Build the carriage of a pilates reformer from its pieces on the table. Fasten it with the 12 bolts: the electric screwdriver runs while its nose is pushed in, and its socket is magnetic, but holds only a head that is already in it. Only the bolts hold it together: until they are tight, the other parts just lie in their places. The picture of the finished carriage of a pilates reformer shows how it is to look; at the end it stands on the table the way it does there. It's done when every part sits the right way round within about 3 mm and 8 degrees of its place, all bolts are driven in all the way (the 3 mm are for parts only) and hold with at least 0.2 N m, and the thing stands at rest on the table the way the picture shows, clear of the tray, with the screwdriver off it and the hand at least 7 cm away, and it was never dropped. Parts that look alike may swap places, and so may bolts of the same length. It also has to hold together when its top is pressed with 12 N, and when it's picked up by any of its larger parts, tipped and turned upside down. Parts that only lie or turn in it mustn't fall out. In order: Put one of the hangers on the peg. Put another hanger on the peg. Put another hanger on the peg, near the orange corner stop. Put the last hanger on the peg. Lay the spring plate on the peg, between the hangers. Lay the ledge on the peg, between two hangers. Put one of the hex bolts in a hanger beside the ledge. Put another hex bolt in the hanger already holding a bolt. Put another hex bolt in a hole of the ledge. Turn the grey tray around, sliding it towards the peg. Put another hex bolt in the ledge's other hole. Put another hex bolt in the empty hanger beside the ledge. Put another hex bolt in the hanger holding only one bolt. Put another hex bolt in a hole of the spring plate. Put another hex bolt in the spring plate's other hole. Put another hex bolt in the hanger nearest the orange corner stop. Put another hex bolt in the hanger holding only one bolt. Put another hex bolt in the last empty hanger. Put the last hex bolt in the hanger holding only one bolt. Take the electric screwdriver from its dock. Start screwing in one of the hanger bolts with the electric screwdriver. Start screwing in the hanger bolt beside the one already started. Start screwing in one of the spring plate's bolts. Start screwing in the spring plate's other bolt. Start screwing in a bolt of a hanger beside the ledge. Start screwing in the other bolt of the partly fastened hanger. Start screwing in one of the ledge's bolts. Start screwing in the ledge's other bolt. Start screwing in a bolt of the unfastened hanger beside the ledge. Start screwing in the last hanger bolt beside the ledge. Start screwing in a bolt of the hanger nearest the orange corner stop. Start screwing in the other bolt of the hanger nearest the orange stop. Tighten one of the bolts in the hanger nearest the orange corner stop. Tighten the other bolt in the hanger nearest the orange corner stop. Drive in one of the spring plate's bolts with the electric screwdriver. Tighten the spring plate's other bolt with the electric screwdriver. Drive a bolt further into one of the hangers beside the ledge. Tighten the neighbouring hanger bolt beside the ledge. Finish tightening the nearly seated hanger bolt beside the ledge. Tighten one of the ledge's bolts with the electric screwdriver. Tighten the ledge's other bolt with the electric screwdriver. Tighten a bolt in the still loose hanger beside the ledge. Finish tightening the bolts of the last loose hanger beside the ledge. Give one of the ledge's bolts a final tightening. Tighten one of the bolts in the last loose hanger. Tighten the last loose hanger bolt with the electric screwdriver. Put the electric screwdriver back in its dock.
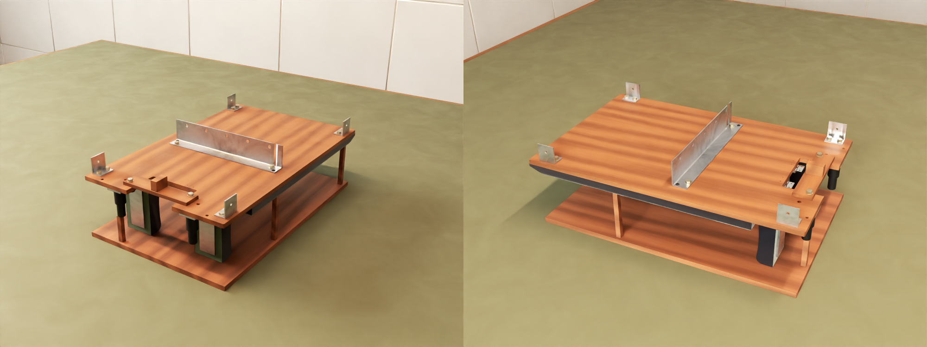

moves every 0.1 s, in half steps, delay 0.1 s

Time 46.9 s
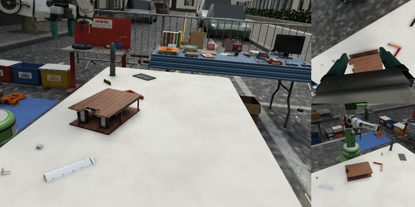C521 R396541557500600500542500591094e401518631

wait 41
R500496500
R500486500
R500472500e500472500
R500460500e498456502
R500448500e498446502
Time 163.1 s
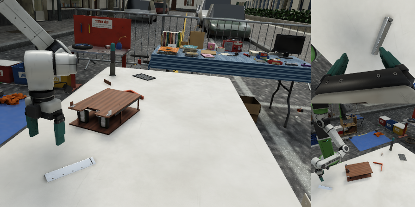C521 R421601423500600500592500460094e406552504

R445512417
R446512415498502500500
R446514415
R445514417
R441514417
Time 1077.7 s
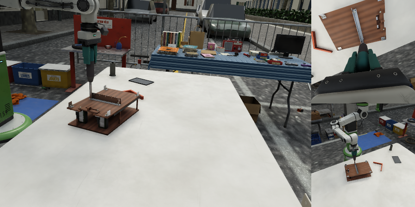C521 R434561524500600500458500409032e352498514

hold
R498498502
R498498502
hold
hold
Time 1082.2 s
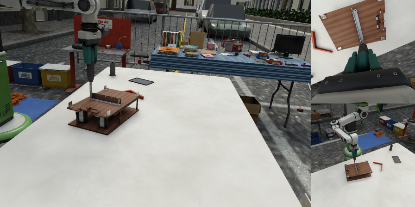C521 R434561524500600500458500409032e352497514

hold
hold
hold
hold
hold
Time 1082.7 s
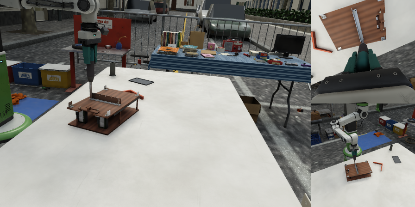C521 R434561524500600500458500409032e352497514

hold
hold
hold
hold
hold
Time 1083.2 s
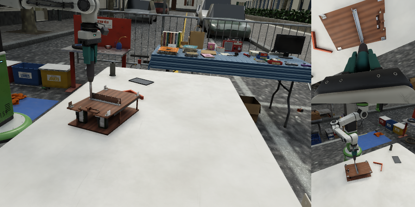C521 R434561524500600500458500409032e352497514

hold
hold
hold
hold
hold
hold
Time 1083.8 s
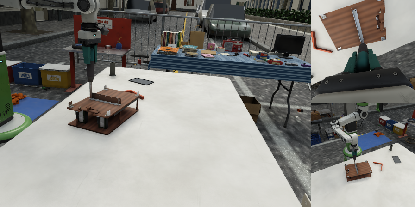C521 R434561524500600500458500409032e352497514

hold
hold
hold
hold
hold
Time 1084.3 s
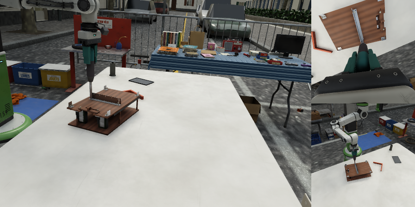C521 R434561524500600500458500409032e352497514

hold
hold
hold
hold
hold
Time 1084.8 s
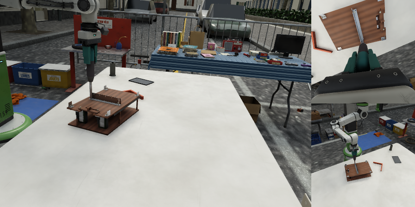C521 R434561524500600500458500409032e352497514

hold
hold
hold
hold
hold
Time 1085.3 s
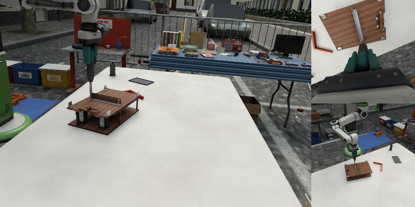C521 R434561524500600500458500409032e352497514

hold
hold
hold
hold
hold
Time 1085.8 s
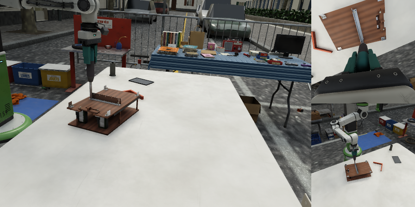C521 R434561524500600500458500409032e352497514

hold
hold
hold
hold
hold
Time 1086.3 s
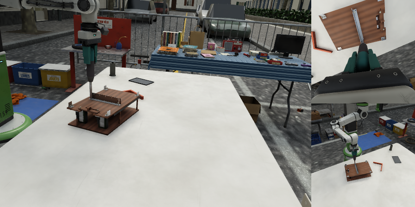C521 R434561524500600500458500409032e352497514

hold
hold
hold
hold
hold
